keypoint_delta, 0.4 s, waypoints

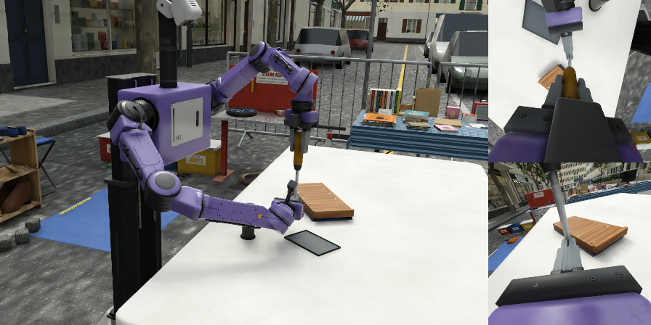R 184 544 1450, 33 8 94, 94 0 -33, 2. L 187 369 1458, 0 100 0, -79 0 61, 30. Base. Camera 1392, 1 28 96, 100 -3 0

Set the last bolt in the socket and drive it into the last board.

R500499500504498499496498502 L501496500522500482475500518
